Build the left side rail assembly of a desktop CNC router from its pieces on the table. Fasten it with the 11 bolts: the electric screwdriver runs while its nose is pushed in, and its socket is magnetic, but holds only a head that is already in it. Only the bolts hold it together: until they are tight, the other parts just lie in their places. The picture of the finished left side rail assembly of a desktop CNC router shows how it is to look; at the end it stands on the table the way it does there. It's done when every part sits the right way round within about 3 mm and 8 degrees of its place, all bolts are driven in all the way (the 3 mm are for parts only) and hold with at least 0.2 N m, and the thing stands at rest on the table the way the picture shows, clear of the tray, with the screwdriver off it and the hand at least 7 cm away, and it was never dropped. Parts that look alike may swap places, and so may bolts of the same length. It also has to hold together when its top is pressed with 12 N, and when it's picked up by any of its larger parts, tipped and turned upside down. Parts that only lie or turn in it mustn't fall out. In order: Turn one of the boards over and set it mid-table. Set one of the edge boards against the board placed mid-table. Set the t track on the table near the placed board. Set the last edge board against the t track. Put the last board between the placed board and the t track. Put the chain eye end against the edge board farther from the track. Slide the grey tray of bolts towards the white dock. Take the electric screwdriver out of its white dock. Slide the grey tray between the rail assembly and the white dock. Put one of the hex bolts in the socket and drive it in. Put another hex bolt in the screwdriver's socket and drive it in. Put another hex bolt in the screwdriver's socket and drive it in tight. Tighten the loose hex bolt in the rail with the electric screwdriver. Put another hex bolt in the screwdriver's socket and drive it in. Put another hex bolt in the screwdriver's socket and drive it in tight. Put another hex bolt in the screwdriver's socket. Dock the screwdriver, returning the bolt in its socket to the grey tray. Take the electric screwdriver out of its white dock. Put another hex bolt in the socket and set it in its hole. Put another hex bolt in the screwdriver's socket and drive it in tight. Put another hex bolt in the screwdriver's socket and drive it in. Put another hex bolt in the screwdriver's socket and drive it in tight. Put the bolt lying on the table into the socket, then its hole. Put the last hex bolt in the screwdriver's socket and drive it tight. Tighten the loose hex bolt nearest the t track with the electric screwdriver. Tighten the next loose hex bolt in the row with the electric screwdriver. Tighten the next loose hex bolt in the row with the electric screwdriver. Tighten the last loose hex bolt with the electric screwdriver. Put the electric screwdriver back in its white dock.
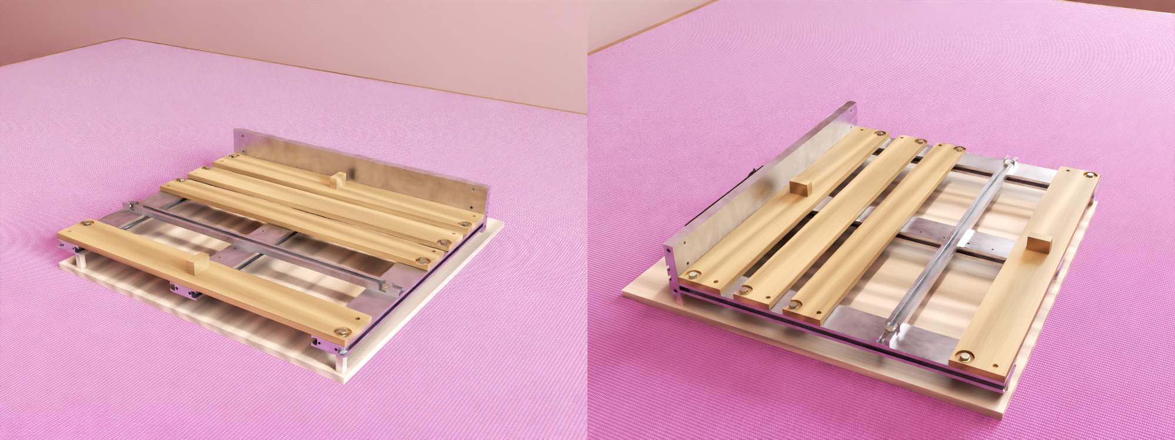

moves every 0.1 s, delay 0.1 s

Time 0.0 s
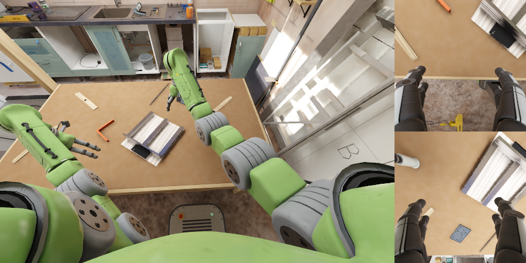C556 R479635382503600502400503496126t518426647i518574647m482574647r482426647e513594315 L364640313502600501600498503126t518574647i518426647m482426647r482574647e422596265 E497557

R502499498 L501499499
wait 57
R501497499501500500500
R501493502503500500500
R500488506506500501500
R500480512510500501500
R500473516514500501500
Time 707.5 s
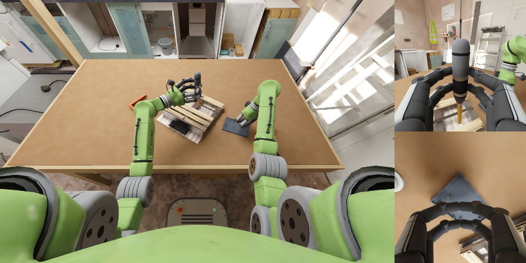C558 R562653360484598510413491451000t518494629i518505629m482507630r482493630e556610282 L498607378583499555555501417023t518520645i518480645m482481646r482520646e449620267 E500558

R494481502518491524500 L526483491500501501500i499542476m499543473r499456472
R494481502519491523500 L534480489i499542476m499543473r499456472
R494482501520492523500 L538477489500502501500i499542476m499543473r499456472
R494482502520493522500 L540475489i499542476m499543473r499456472
R494482503521493521500 L541475489500502500500i499542476m499543473r499456472
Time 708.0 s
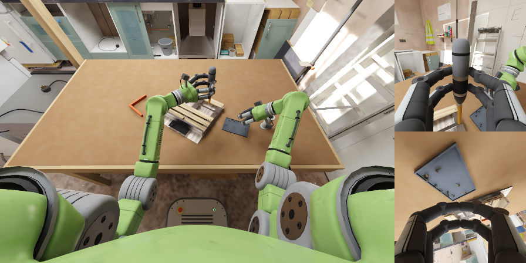C558 R557642363443574535430478432000t518494629i518505629m482507630r482493630e562613275 L514597374584500554554502416023t518520645i518480645m482481646r482520646e452618267 E500558

R493483502522494521500 L541476488499502500500i499542476m499543473r499456472
R492483502523495521500 L540477486i499542476m499543473r499456472
R492483502523496521500 L539478486500501501500i499542476m499543473r499456472
R492482502523498521500 L539478487500502501500i499542476m499543473r499456472
R491483502523499519500 L536482488i499542476m499543473r499456472
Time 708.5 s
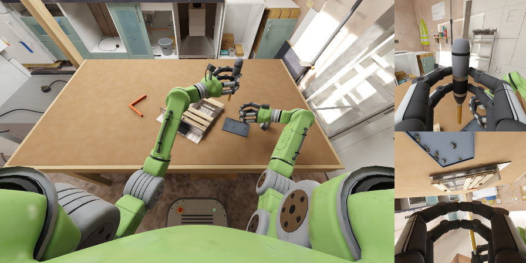C558 R553631365418529550445486418000t518494629i518505629m482507630r482494630e564620270 L537586368586502551551502414023t518520645i518480645m482481646r482520646e458612269 E500558

R491485502522499518500 L529488490500501500500i499542476m499543473r499456472
R492489501517500515500 L519494493500501500500i499542476m499543473r499456472
R494493501511500510500 L509498496i499542476m499543473r499456472
R495496500506500505500 L502500497i499542476m499543473r499456472
R497497499503500502500 Li499542476m499543473r499456472
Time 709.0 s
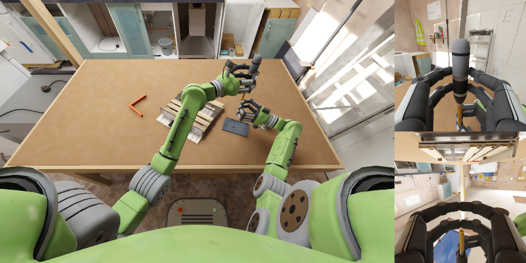C558 R550623366415491553447499415000t518494629i518505629m482506630r482494630e563625268 L548582364587503550550501413023t518520645i518480645m482481646r482520646e463609270 E500558

Li499542476m499543473r499456472
Li499542476m499543473r499456472
L499499499i499542476m499543473r499456472
Li499542476m499543473r499456472
Li499542476m499543473r499456472
Li499542476m499543473r499456472
Li499542476m499543473r499456472
Li499542476m499543473r499456472
Li499542476m499543473r499456472
Li499542476m499543473r499456472
Li499542476m499543473r499456472
Li499542476m499543473r499456472
Li499542476m499543473r499456472
Li499542476m499543473r499456472
Li499542476m499543473r499456472
Li499542476m499543473r499456472
Li499542476m499543473r499456472
Li499542476m499543473r499456472
Li499542476m499543473r499456472
Li499542476m499543473r499456472
Li499542476m499543473r499456472
Li499542476m499543473r499456472
Li499542476m499543473r499456472
Li499542476m499543473r499456472
Li499542476m499543473r499456472
Li499542476m499543473r499456472
Lt501470485i499542476m499543473r499456472
Li499542476m499543473r499456472
L500501499i499542476m499543473r499456472
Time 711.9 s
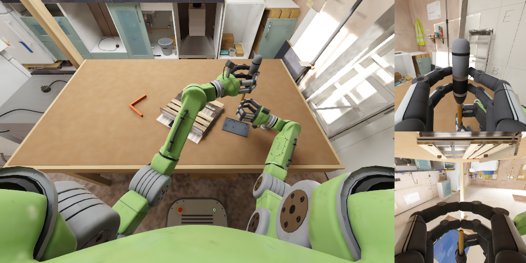C558 R550623366415490552447499415000t518494629i518505629m482506630r482494630e563625268 L548582364587502550550501413023t519520645i518480645m482481646r482520646e463609270 E500558

L501504499i499542476m499543473r499456472
L501506498i499542476m499543473r499456472
L500506498i499542476m499543473r499456472
R499499499 L499505498i499542476m499543473r499456472
L498504498i499542476m499543473r499456472
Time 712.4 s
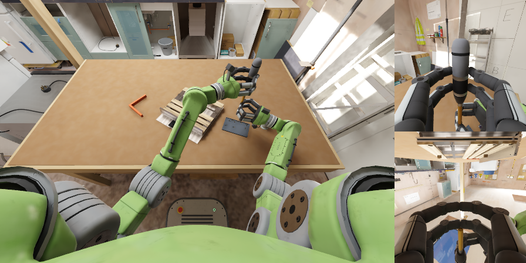C558 R550623366415490552447499415000t518494629i518505629m482506630r482494630e563625268 L549585364587502550550501413023t519520645i518480646m482481646r482520646e463610270 E500558

L498504498i499542476m499543473r499456472
L499505499i499542476m499543473r499456472
L499507499i499542476m499543473r499456472
L499507499i499542476m499543473r499456472
L499506499i499542476m499543473r499456472
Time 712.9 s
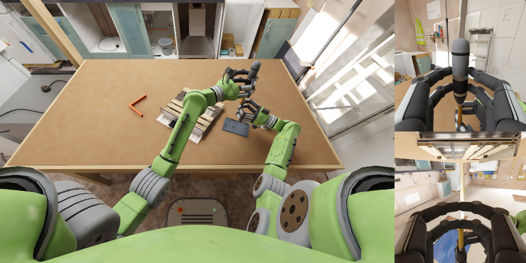C558 R550623366415490552447499415000t518494629i518505629m482507630r482493630e563625268 L549587364587502550550502413023t519520645i518480646m482481646r482520646e462612269 E500558

L499505500t499470485i499542476m499543473r499456472
Li499542476m499543473r499456472
L499504499i499542476m499543473r499456472
Li499542476m499543473r499456473
L499502498i499542476m499543473r499456473
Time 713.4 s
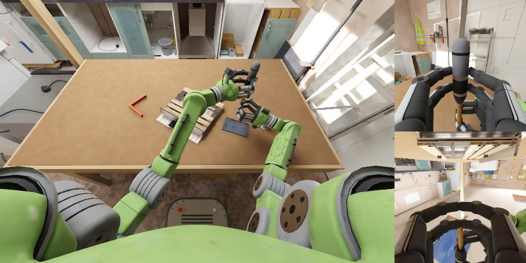C558 R550623366415490552447499415000t518494629i518505629m482507630r482493630e563625268 L549588364587502550550501413023t518520645i518480646m482481645r482520646e462612269 E500558

Li499542476m499543473r499456473
L500502497i499542476m499543473r499456473
Li499542476m499543473r499456473
L500502498i499542476m499543473r499456473
L500503499i499542476m499543473r499456473
Li499542476m499543473r499456473
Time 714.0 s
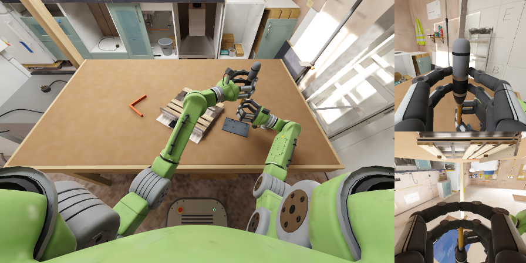C558 R550623366415490552447499415000t518494629i518505629m482507630r482493630e563625268 L549588364587502550550502413023t518520645i518481646m482481645r482520646e462612269 E500558

Li499542476m499543473r499456473
L498501498i499542476m499543473r499456473
L498500499i499542476m499543473r499456473
L498498499i499542476m499543473r499456473
Li499542476m499544473r499456473
Li499542476m499544473r499456473
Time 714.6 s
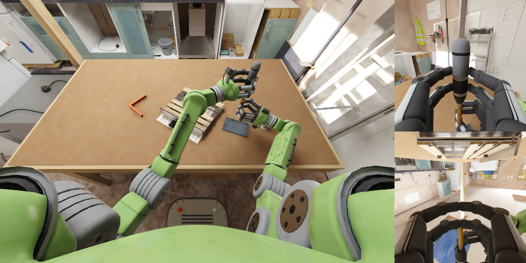C558 R550623366416490552447499415000t518494629i518505629m482507630r482493630e563625268 L549587364587502550550502413023t518520645i518481646m482481646r482520646e462612269 E500558

Li499542476m499543473r499456473
Li499542476m499543473r499456473
Li499542476m499543473r499456473
Li499542476m499544473r499456473
Rt500505497 Li499542476m499544473r499456473
Rt500504498i500494496m500492495r500508495 L499499499i499542476m499543473r499456473
Rt500503498i500495497m500493496r500507496 Li499542476m499543473r499456473
R499500499t500502499i500496498m500494497r500506497 Li499542476m499543473r499456473
R499503499i500497498m500495497r500505497 Li499542476m499544473r499456473
R498507499t500502499r500504497 Li499542476m499544473r499456473
R498510499t500501499i500497498m500496497 Li499542476m499543473r499456473
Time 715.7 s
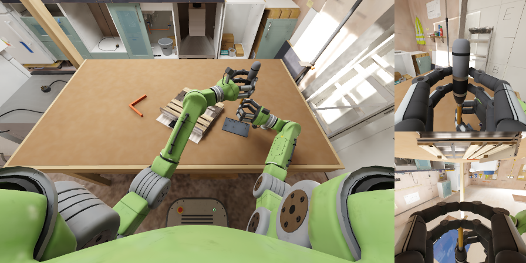C558 R550623366415490552447500415000t518493629i518505629m482507630r482493630e563626268 L549588364587503550550502413023t518520645i518481646m482481646r482520646e462612269 E500558

R499513499i500497499m500496498r500504498 Li499542476m499543473r499456473
R499513499t500502500 Li499542476m499543473r499456473
R499509499 Li499542476m499543473r499456473
Rt500502499 Li499542476m499543473r499456473
Rm500496498 Li499542476m499543473r499456473
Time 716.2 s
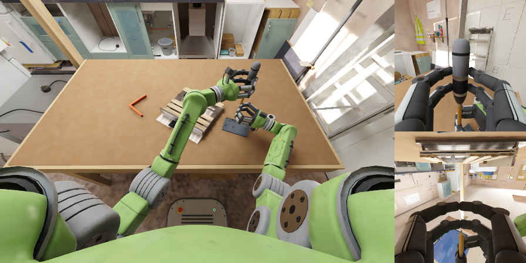C558 R550630366415490552447499415000t518493630i518505630m482506630r482494630e563627269 L549588364587503550550501413023t518520645i518481646m482481646r482520646e462612269 E500558

Li499542476m499543473r499456473
Rt500502499 Li499542476m499543473r499456473
Li499542476m499543473r499456473
Li499542476m499543473r499456473
Li499542476m499543473r499456473
Li499542476m499543473r499456473
Li499542476m499543473r499456473
Li499542476m499543473r499456473
Li499542476m499543473r499456473
Li499542476m499543473r499456473
Li499542476m499543473r499456473
Li499542476m499543473r499456473
Li499542476m499543473r499456473
Li499542476m499543473r499456473
Li499542476m499543473r499456473
Li499542476m499543473r499456473
Li499542476m499543473r499456473
Li499542476m499543473r499456473
Li499542476m499543473r499456473
Li499542476m499543473r499456473
Li499542476m499543473r499456473
Li499542476m499543473r499456473
Li499542476m499543473r499456473
Li499542476m499543473r499456473
Li499542476m499543473r499456473
Li499542476m499543473r499456473
Li499542476m499543473r499456473
Li499542476m499543473r499456473
Li499542476m499543473r499456473
L498499500i499542476m499543473r499456473
R502500497 L495500504i499542476m499543473r499456473
R506501495 L490502511500501500500i499542476m499543473r499456473
R510502493500500499500 L482504521500502500500i499542476m499543473r499456473
R513503491499500496500m500497498 L475506530i499542476m499543473r499456473
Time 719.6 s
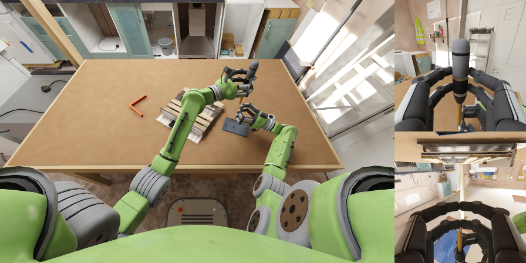C558 R551630365416490553447499415000t518493630i518505630m482506630r482494630e563627269 L547588366587503549549501413023t518520645i518481646m482481646r482520646e462612271 E500558

R513504491498500490500t500498500i500502500m500502500r500498500e504493499 L470508537500502500500i499542476m499543473r499456473
R510505493497500485500t500490501i500511501m500511501r500489501 L467508540500502500500t501470484i499542475m499543473r499456473
R505507496496499479500t500485501i500517501m500516501r500483501 L463508535501502500500i499542475m499543473r499456473
R500509498495498474500t500487501m500515501 L460512527500502500500i499542476m499543473r499456473
R499509500494498472500t500493500i500509500 L456512517500502499500i499542476m499543473r499456473
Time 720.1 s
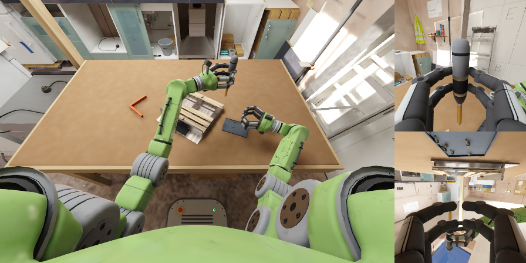C558 R557635362416511552448507415014t518484631i518514631m482514630r482486630e565625267 L532594385589502546545502411023t519520645i518480646m482481646r482520646e459611284 E500558

R499509499494497472500 L452513507500502499500i499542476m499543473r499456473
R499509499494496473500 L449514501501502500500i499543476m499543473r499456473
R499510499494496473500 L448514498501502500500i499543475m499543473r499456473
R499511500493495473500 L448515498500502500500i499543475m499543473r499456473
R499511500492494473500 L448515497500502500500i499543475m499543473r499456473
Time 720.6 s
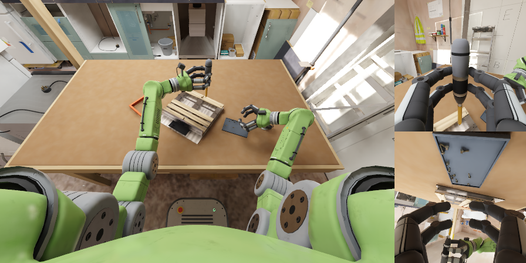C558 R557643362430556544460521411030t518477631i518523631m482523631r482477631e563622270 L506602390591501542542502409023t519520645i518480646m482481646r482520646e450613287 E500558

R499510500492493473500 L450514496500503500500i499543475m499543473r499456473
R499509500492493474500 L452513494500503500500i499543475m499543473r499456473
R499510500491493474500 L456512487500502500500i499543475m499543473r499456473
R499512501490492475500 L461511478500502500500i499543475m499543473r499456473
R499513500489492476500 L466510467500503500500i499543475m499543473r499456473
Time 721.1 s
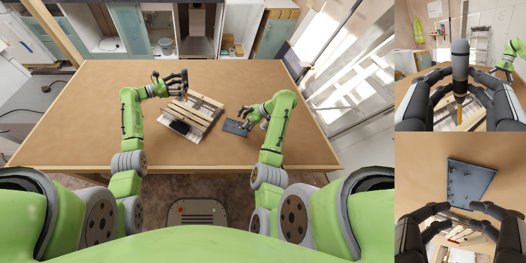C558 R558650362462589526483520404030t518477631i518523631m482523631r482477631e559618277 L480610387592501538538502408023t519520645i518480646m482481646r482520646e440614287 E500558

R498513499489492477500 L469509460500503500500i499543475m499543473r499456473
R498513499491493480500 L471509457500503500500i499543475m499543473r499456473
R499513499493495485500 L473510458500503499500i499543475m499543473r499456473
R499510500495497491500 L479513466499503499500i499543475m499543473r499456473
R499507500 L486515477499503500500i499543475m499543473r499456473
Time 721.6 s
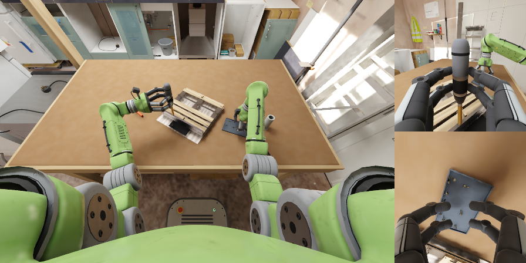C558 R558659361497600505501505400030t518477631i518523631m482523631r482477631e552616285 L462616368594500535535503406023t519519645i518480646m482481646r482520646e436619274 E500558

R500503499500499499500 L493517488i499543475m499543473r499456473
L499518495i499543475m499543473r499456473
L502513499i499543475m499543473r499456473
L502508499m499543473r499456473
Lt499471485
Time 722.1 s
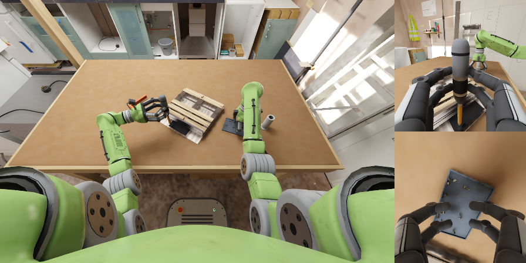C558 R558661361500600503503503400030t518477631i518523631m482523631r482477631e552617286 L458624362594501533533502406023t519519645i518480646m482481646r482520646e436622271 E500558

R500500499 L501500499
hold
Lt500470485
hold
hold
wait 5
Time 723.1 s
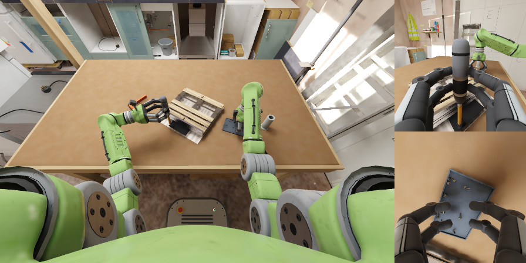C558 R558661362500600503503503400030t518477631i518523631m482523631r482477631e552617286 L458625362595501533533502405023t519520645i518480646m482481646r482520646e436622271 E500558

hold
hold
hold
Li500543474
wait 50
Lr500457474
hold
hold
hold
hold
hold
Rt500506500i500496500m500496500r500504500 L500499499
R500500499500499500500t500507500i500490500m500490500r500505500 L501501499
R500501500i500495500m500495500r500505500 L501503499
Ri500495500m500494500r500505500 L502504499
Rt500502500i500496500m500496500r500505500 L501503499
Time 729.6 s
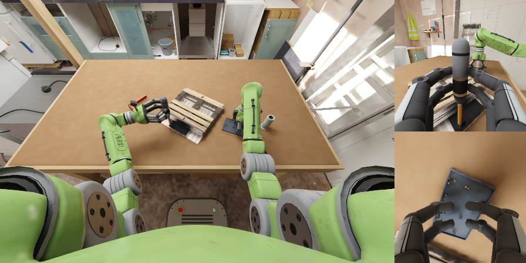C558 R558661362500600503504503400017t518484631i518516631m482517631r482482631e552617286 L458627362595501533533502405023t519520645i518480646m482481646r482520646e436622271 E500558

Rr500505500 L500502498
R501499498500499500500t500503500 L500502498
R501501499500497500500t500501498i500497498m500496498r500503498 L500502498
R500502500500496500500t500502498i500495497m500495497r500504497 L500502499
R500502501500496500500t500502499i500496498r500504498 L500502500i500543473
